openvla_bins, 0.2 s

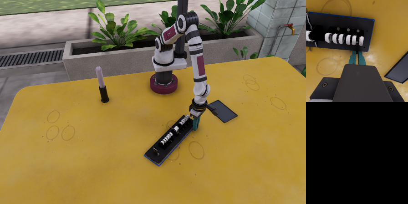R 213 125 1107, 2 73 68, 64 -53 56, 6. Camera 860, -2 -73 -68

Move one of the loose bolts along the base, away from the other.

128 128 128 128 128 128 36
